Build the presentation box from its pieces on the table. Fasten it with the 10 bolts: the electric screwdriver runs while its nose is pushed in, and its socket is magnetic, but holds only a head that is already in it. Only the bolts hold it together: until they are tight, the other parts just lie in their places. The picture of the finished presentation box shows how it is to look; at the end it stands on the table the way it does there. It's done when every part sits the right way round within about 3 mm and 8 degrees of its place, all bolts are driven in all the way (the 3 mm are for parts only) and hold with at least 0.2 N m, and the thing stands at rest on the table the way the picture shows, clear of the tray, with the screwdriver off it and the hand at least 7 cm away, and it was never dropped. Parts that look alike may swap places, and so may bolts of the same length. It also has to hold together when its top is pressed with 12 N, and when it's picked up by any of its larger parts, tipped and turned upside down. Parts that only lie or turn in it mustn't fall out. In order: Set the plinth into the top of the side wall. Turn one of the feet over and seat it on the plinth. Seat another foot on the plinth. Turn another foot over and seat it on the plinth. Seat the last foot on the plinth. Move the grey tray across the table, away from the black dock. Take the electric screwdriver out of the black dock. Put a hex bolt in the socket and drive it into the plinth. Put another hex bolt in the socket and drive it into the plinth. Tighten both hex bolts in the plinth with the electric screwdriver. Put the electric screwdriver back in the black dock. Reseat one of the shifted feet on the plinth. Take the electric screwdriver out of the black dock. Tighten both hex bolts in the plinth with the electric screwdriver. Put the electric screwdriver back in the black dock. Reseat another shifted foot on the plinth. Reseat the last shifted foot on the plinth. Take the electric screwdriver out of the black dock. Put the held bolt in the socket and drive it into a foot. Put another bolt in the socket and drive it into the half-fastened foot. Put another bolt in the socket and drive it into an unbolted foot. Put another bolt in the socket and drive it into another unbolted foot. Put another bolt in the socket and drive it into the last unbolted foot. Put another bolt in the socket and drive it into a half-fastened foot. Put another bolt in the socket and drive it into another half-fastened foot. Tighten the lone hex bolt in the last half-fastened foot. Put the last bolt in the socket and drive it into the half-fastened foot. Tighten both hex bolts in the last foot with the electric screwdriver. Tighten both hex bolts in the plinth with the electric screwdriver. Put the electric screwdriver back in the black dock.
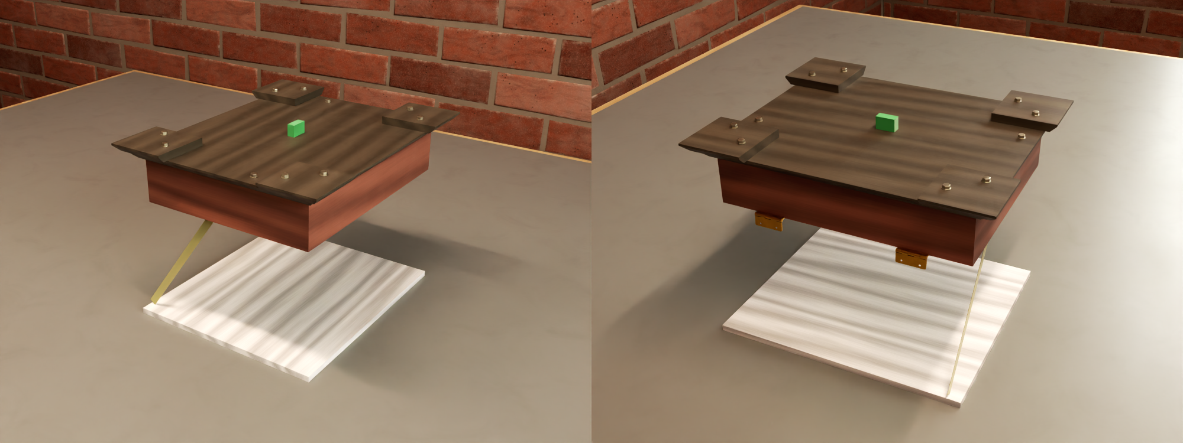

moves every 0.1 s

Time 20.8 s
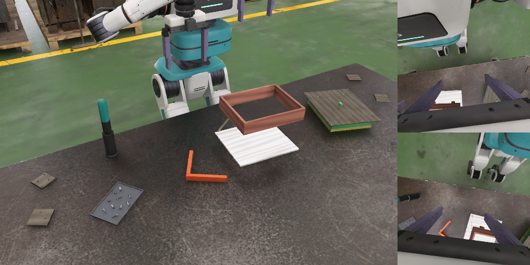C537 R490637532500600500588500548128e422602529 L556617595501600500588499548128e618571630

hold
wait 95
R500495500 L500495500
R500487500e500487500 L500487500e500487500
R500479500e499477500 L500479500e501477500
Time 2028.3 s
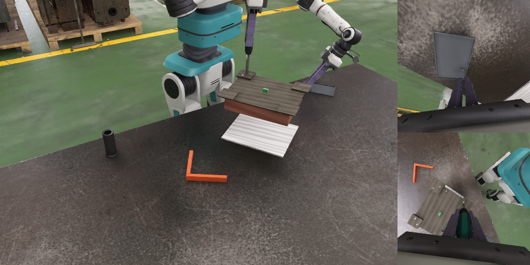C537 R544624546497600500504500600027e487573503 L624694601450586505489499401008e625618663

hold
R498499500
R497499500
R496499500
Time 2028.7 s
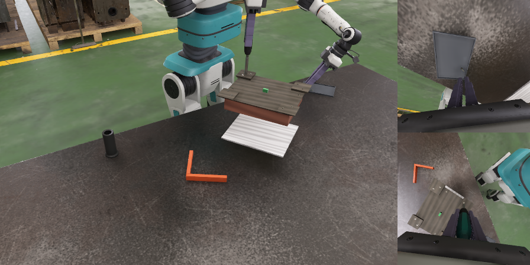C537 R544624546497600500504500600027e486574503 L624694601450586505489499401008e625618663

R496499500
R497500500
R497500500
R497500500
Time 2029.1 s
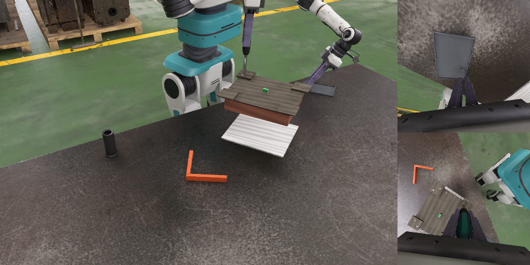C537 R542624546497600500504500600027e484574503 L624694601450586505489499401008e625618663

R497500501
hold
hold
R500499500
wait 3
R500500499
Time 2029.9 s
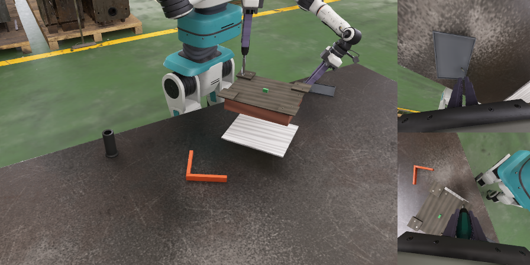C537 R541624546497600500504500600027e484574503 L624694601450586505489499401008e625618663

R500501499
R500502499500507500500
R500502500500518500500
R500502501500524500500
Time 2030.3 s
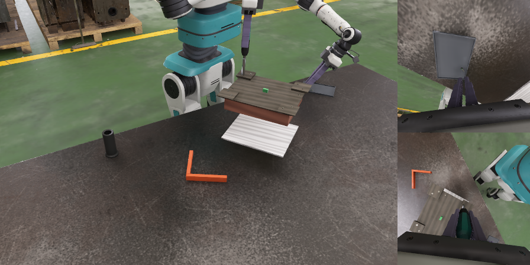C537 R541625546497600501517500599027e483574503 L624694601450586505489499401008e625618663

R499502501500525500500
R499501501500525500500
R499501500500525500500e495495500
R500501500500525500500
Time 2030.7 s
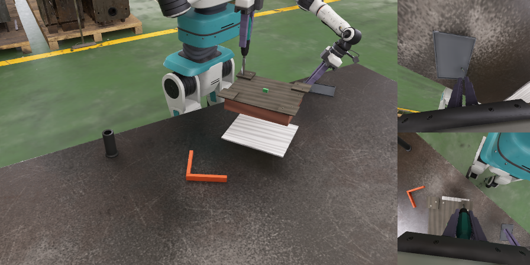C537 R541625546498600502553500585027e482573503 L624694601450586505489499401008e625618663

R500501500500525500500
R500502500500525500500
R500501500499525500500
R501501500499525500500
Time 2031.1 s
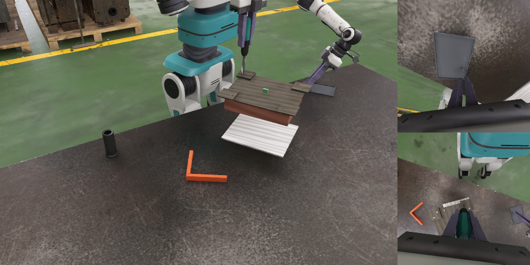C537 R541625546499600502581500559027e481571503 L624694601450586505489499401008e625618663

R501501500500525500500
R501500500500521500500e498494501
R501499501499516500500
R501499501499510500500
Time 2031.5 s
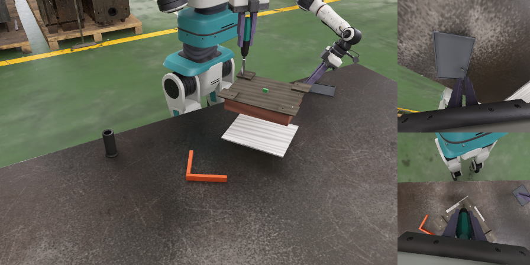C537 R542625546499600503595500530027e481570503 L624694601450586505489499401008e625618663

hold
hold
R500499500500500499500
hold
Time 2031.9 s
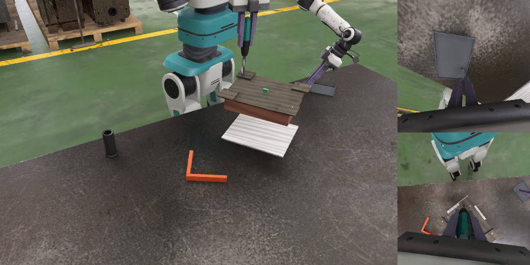C537 R542625546499600502596500527027e481569503 L624694601450586505489499401008e625618663

hold
hold
hold
hold
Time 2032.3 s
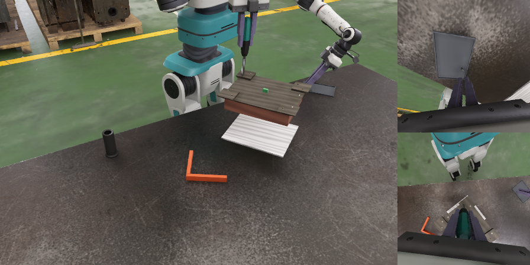C537 R542625546499600502596500527027e481570503 L624694601450586505489499401008e625618663

hold
hold
hold
hold
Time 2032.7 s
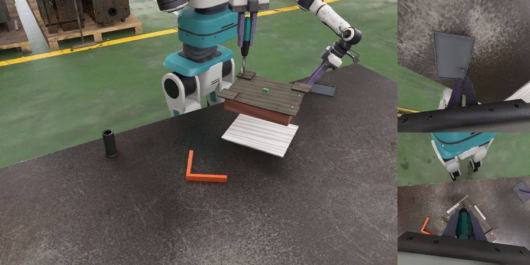C537 R542625546499600502596500527027e481570503 L624694601450586505489499401008e625618663

hold
hold
hold
hold
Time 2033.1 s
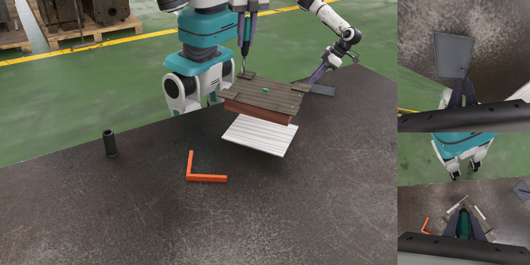C537 R542625546499600502596500527027e481570503 L624694601450586505489499401008e625618663

hold
hold
hold
hold
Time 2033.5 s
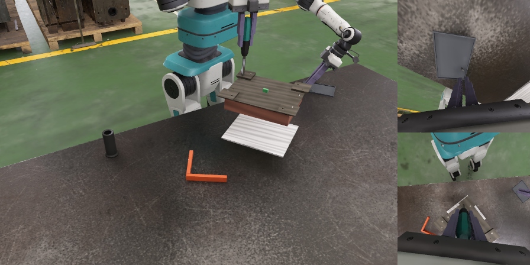C537 R542625546499600502596500527027e481569503 L624694601450586505489499401008e625618663

hold
hold
hold
hold
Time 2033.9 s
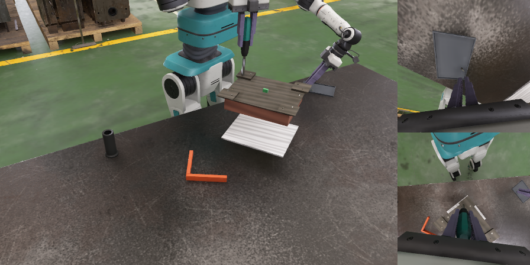C537 R542625546499600502596500527027e481570503 L624694601450586505489499401008e625618663

hold
hold
hold
hold
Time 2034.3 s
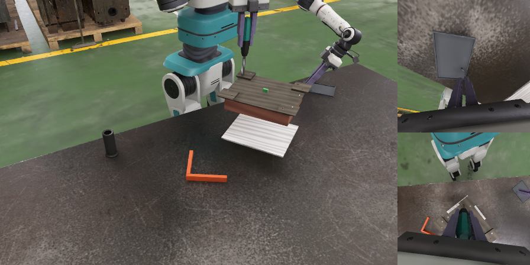C537 R542625546499600502596500527027e481570503 L624694601450586505489499401008e625618663

hold
hold
hold
hold
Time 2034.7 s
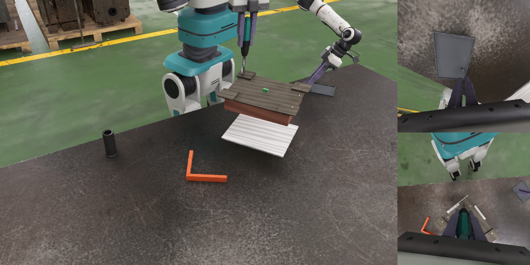C537 R542625546499600502596500527027e481570503 L624694601450586505489499401008e625618663

hold
hold
hold
hold
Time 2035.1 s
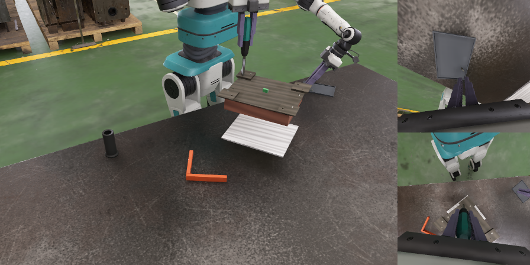C537 R542625546499600502596500527027e481570503 L624694601450586505489499401008e625618663

hold
hold
hold
hold
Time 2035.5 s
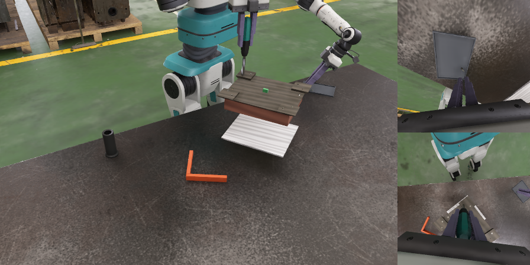C537 R542625546499600502596500527027e481570503 L624694601450586505489499401008e625618663

hold
hold
hold
hold
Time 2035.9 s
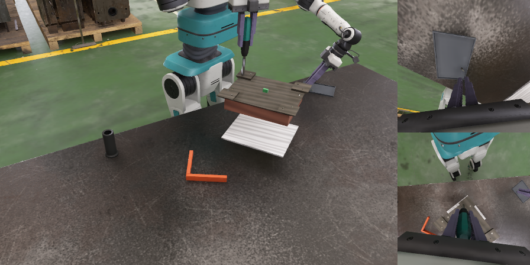C537 R542625546499600502596500527027e481570503 L624694601450586505489499401008e625618663

hold
hold
hold
hold
